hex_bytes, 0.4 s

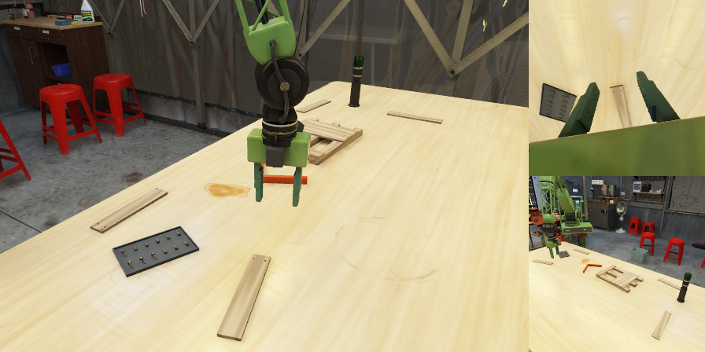R 27 406 690, -1 100 0, 98 1 -22, 62. Base. Camera 506, 0 45 89, 100 0 0

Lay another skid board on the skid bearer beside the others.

8008008008008008006677B07C87F3
